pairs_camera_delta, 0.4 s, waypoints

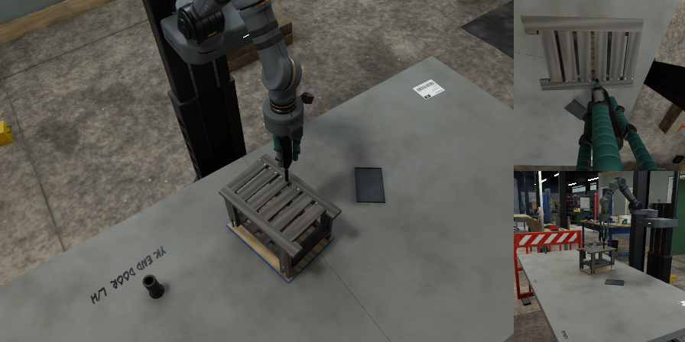R 81 -41 1169, 9 60 80, -99 0 11, 37. Base. Camera 1242, -8 -60 -80

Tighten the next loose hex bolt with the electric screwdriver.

position x=+0 y=+2 z=+3 rotation rx=+0.1 ry=+0.0 rz=+0.0 grip=-17 | base forward=+0 left=+0 turn_left=+0.0
